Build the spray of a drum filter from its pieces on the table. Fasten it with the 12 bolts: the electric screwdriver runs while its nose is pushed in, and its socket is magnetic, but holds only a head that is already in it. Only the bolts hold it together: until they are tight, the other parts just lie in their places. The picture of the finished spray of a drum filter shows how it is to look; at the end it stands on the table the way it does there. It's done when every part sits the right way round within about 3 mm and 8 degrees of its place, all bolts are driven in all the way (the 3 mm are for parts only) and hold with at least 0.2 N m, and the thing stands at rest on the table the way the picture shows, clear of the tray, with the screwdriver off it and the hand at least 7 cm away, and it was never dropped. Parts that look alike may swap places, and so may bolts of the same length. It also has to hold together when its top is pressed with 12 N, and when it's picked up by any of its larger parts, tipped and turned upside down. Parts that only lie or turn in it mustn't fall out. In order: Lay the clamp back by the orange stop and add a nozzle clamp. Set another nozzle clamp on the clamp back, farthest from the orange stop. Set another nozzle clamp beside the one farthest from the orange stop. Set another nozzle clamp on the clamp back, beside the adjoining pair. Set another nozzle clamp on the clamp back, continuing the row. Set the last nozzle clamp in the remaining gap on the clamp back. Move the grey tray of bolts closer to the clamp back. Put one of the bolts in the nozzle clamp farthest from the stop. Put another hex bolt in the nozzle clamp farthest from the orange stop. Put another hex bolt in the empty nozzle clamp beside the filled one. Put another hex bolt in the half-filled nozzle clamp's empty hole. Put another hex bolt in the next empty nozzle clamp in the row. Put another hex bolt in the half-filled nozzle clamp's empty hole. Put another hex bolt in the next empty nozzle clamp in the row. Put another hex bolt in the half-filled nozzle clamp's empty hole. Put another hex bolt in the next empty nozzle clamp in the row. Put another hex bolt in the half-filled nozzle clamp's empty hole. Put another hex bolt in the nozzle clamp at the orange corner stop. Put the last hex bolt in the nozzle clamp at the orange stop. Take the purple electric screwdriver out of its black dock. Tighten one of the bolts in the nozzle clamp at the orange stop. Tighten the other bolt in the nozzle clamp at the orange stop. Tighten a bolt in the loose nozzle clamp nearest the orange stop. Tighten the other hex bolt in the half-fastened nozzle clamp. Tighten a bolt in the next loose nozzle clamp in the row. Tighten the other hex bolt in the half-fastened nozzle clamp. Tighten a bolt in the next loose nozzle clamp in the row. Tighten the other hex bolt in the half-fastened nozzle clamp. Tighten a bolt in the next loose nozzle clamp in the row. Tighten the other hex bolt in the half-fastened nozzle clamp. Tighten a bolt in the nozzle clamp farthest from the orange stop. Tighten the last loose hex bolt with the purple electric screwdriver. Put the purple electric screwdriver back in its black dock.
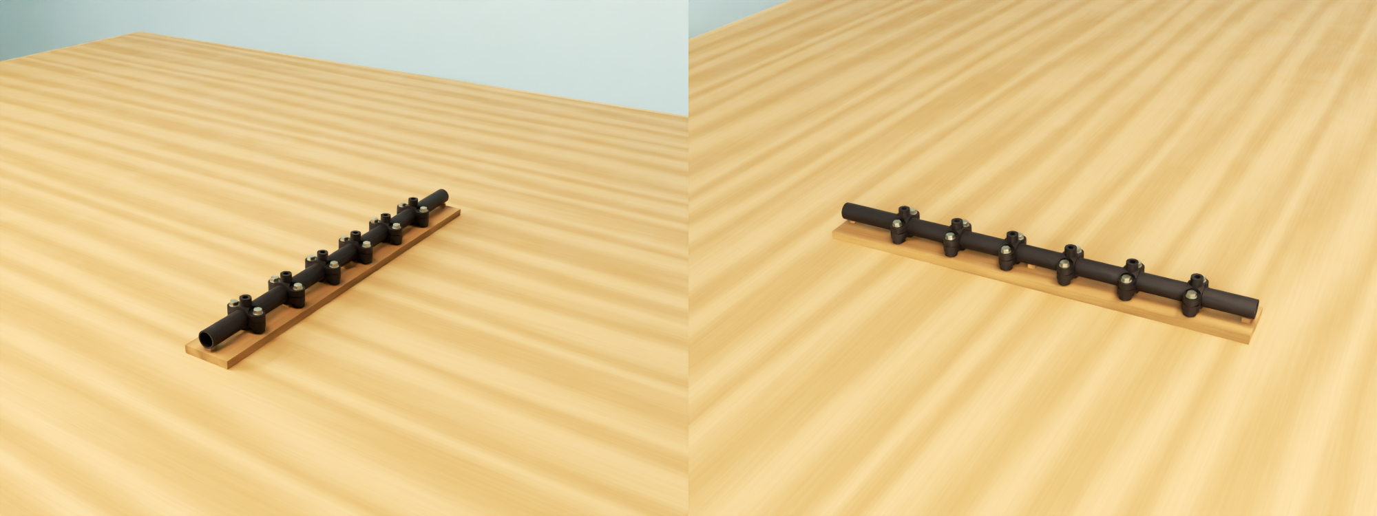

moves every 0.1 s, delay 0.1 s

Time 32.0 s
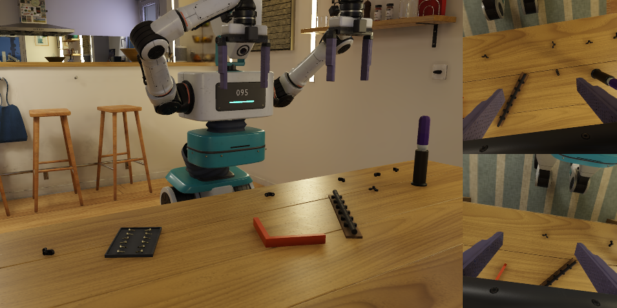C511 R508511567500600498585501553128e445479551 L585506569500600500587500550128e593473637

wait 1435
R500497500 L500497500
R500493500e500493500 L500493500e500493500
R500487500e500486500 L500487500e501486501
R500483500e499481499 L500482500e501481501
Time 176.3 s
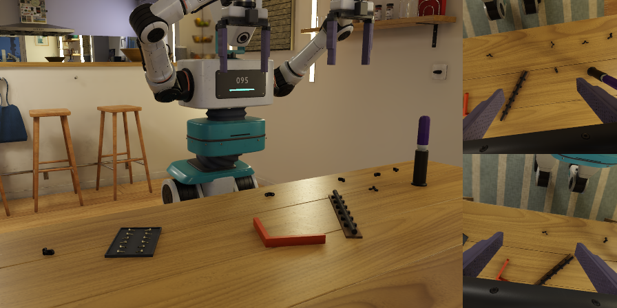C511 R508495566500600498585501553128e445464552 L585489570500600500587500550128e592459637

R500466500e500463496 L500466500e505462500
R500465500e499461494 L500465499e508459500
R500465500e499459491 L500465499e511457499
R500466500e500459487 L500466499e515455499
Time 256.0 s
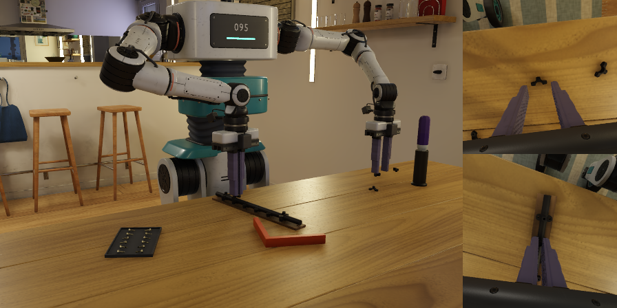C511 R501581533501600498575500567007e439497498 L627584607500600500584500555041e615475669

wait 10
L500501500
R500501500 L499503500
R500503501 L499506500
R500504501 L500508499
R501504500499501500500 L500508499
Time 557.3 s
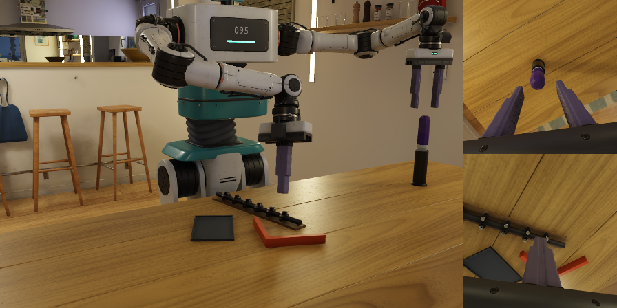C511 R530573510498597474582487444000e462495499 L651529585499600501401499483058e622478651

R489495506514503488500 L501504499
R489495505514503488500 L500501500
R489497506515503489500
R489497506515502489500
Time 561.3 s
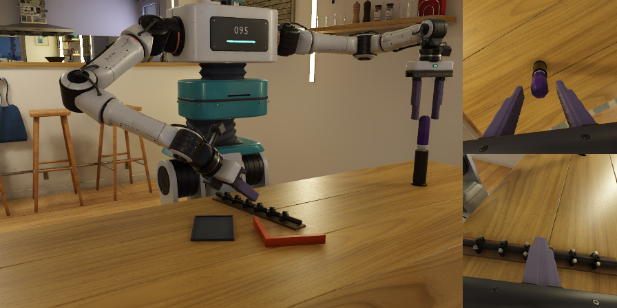C511 R515580523559562552566499425000e410510511 L651541585500600501401500483058e621480652

R499504500 L500529500
R500504500 L500524500
R500505500 L500517500
R500506500 L500511500
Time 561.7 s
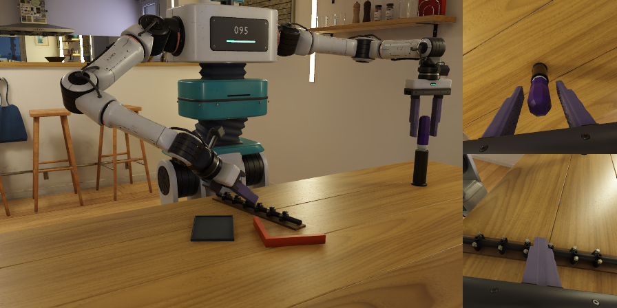C511 R514581523559562552566499425000e410510511 L651552585500600501401500483058e621482652

L501506499499499500500
R500507500
L500501500500500500500
L500500500
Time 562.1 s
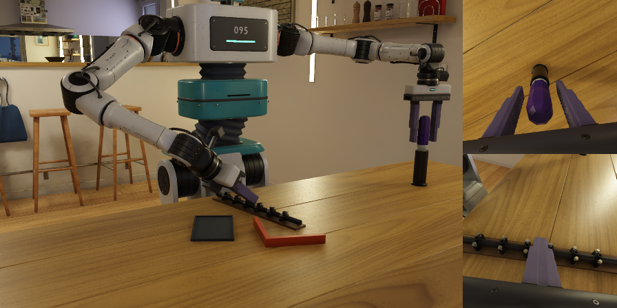C511 R514581523559561552566499425000e410511511 L651554585500600500402500482058e621482652

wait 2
L500500499500500500460
L500500499500500500460
L501500499500500500460
hold
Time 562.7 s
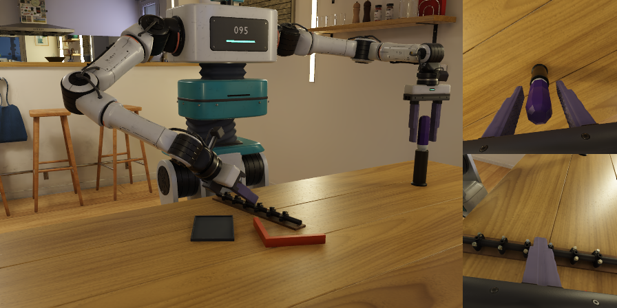C511 R514581523559561552566499425000e410511511 L651553585500600500402500483046e621482652

L500501500500500500465
hold
hold
hold
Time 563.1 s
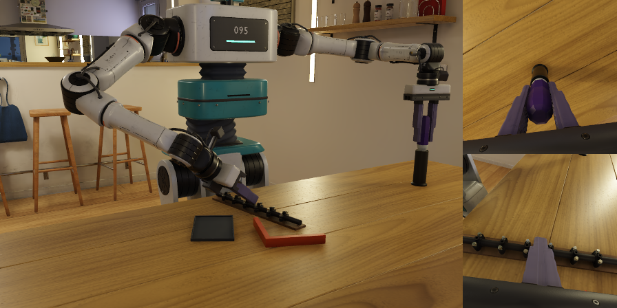C511 R514581523559561552566499425000e410511511 L651553585500600500402500483031e621482653

hold
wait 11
L500500500
L500495500
L500486500
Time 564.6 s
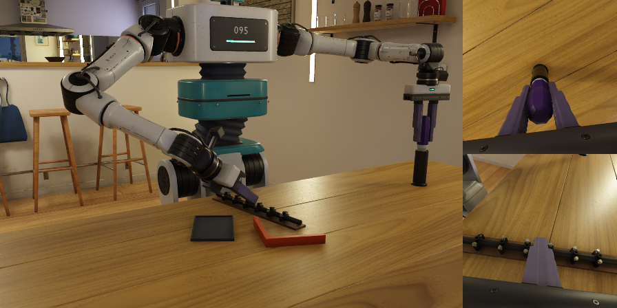C511 R515581523559561552567500425000e410511511 L651553585500600500402500483031e621482653

L501470499
L501457497
L501452498
L500452499
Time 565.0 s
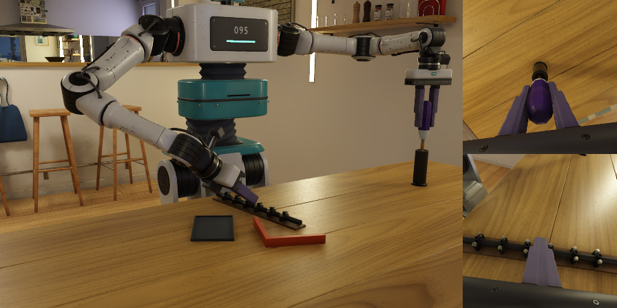C511 R515581523559561552566499425000e410511511 L651536585500600500402500483031e621479652

L500457500
L501465500
L501478499e501493495
L501489498
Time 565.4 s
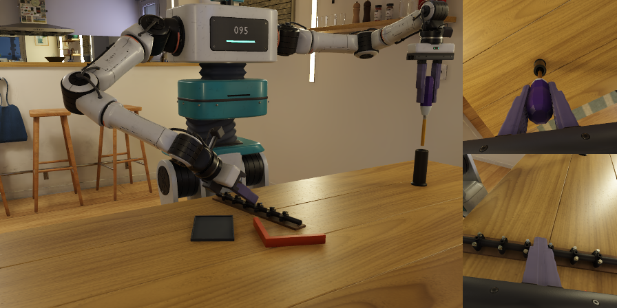C511 R515581523559561552566500425000e410510511 L651521585500600500402500483031e622476650

L500496499
hold
hold
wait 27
L499497498
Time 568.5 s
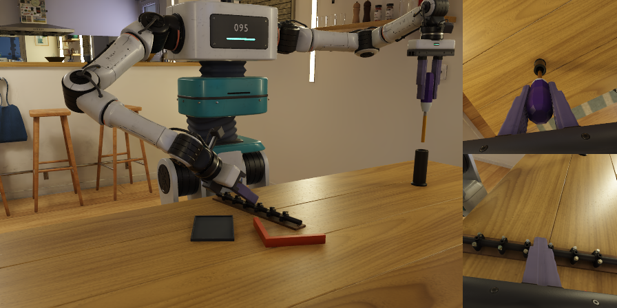C511 R515581523559561552566499425000e411510511 L651520585500600500402500483031e622476649

L496494497
L487493491500501500500
L475494481500502500500
L465498474
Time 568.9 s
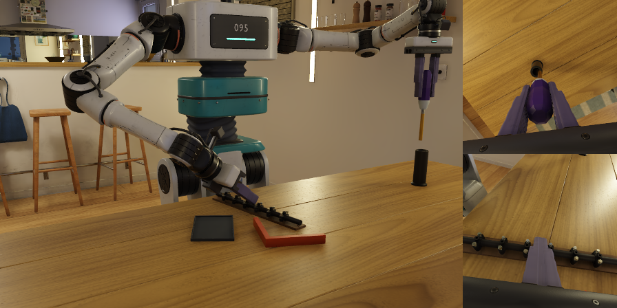C511 R515581523559561552566499425000e411510511 L645518581500600500401500484031e623476647

L460502470501501500500
L458505469500502501500
L458506468500502501500e502500477
L457506469500502501500
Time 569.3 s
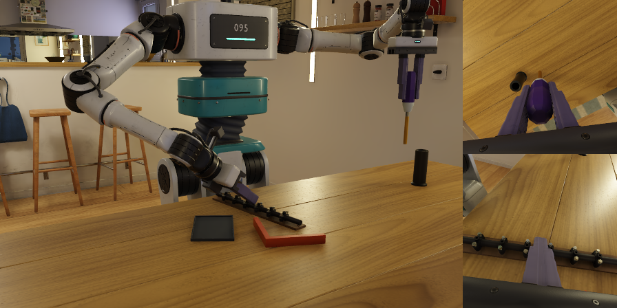C511 R515581523559561552566499425000e411509511 L627520567500600500401500486031e624478637

L457506469500502500500e501495473
L457507470500502500500
L457505470500502501500e498496468
L456505469499502501500e496494466
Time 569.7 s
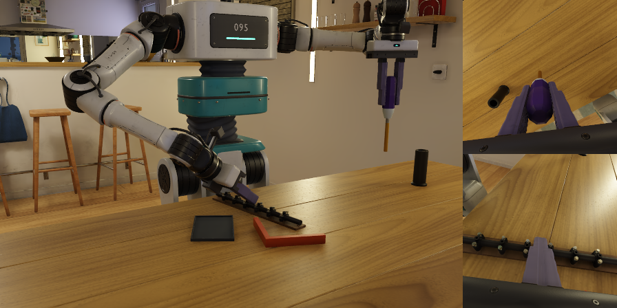C511 R515581523559561552566500425000e411509511 L607523554500600501401500489031e623476623

L457506469499502500500
L457507468500502500500
L456506468500502501500
L455506468500502501500e485494460
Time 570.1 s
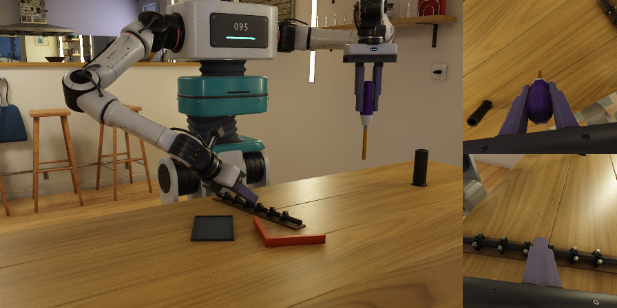C511 R515581523559561552566500425000e411509511 L585526539500600501400500493031e618477604

L456506469499502500500e483488461
L457505468499502500500
L457505469
L457505469499502500500
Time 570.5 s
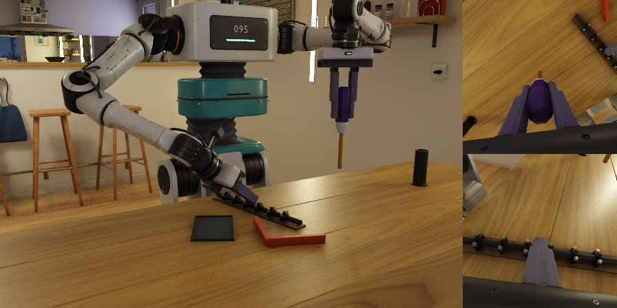C511 R515581523559561552566499425000e410510511 L565529525500600501400500495031e609474586

L457505469499503500500
L457506469
L458508469500502500500
L461513471
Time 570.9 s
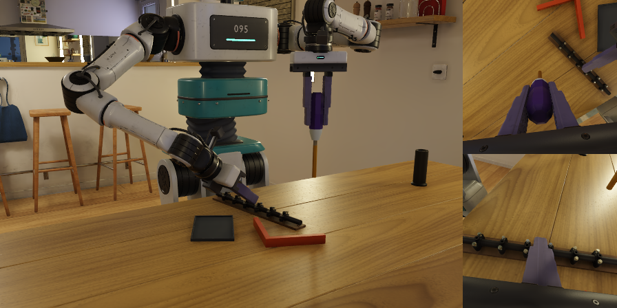C511 R515581523559561552566499425000e410510511 L546532512501600501400501499031e593474571

L466518474499502501500
L474522481
L484523487
L492521492499500500500
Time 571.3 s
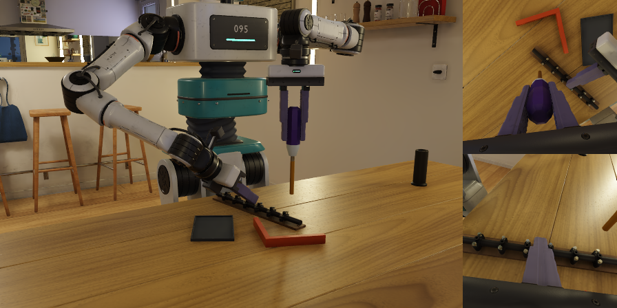C511 R515581523559561552566499425000e411510511 L536541505500600501400500500031e581478563

L497517496
L499511498
L500504499
hold
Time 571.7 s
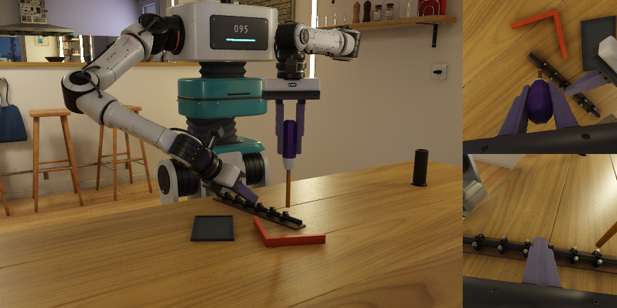C511 R515581523559561552566499425000e411510511 L535546504500600500400500500031e579481563

hold
hold
hold
hold
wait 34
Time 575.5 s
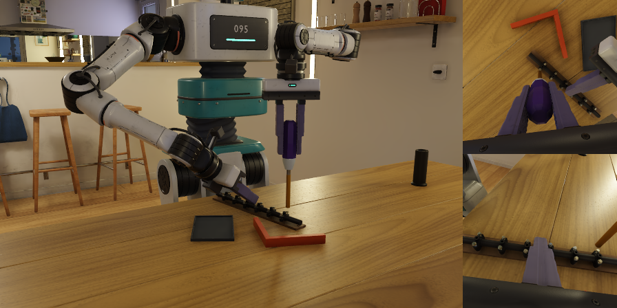C511 R515581523559561552566499425000e411510511 L535546504500600500400500500031e579481563

hold
hold
hold
hold
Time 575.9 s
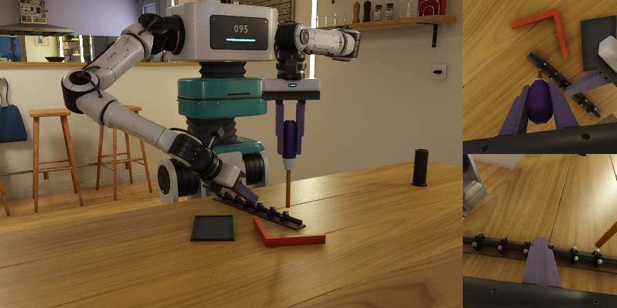C511 R515581523559561552566499425000e411510511 L535546504500600500400500500031e579481563

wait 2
L500501498
L500502497
L499502496
L499501496
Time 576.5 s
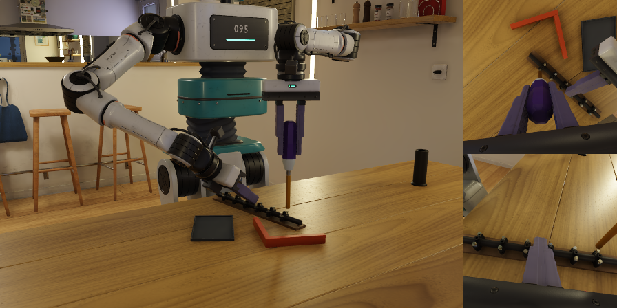C511 R515581523559561552566499425000e411510511 L535547503500600500400500500031e578481562

L500502497
L500502498
L500502499
L500503499
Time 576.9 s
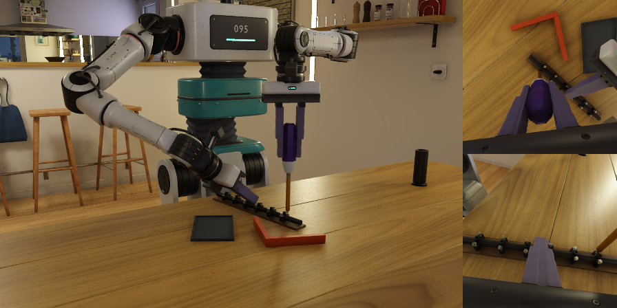C511 R515581523559561552566499425000e411510511 L535548502500600500400500500031e577481562

L500503499
L499504499
L500506500
L500506500
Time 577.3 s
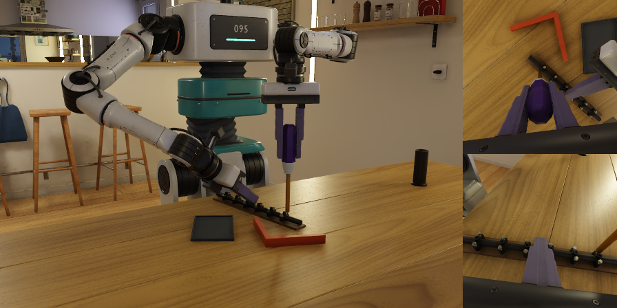C511 R515581523560561552566499425000e411510511 L534549502500600500400500500031e577482562

hold
hold
hold
hold
